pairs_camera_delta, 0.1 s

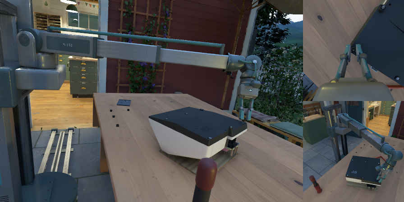R 397 68 758, -15 98 -11, -98 -14 14, 14. Base. Camera 1163, 10 -96 -26

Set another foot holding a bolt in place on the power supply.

position x=+0 y=+2 z=+1 grip=-5 | base forward=+0 left=+0 turn_left=+0.0
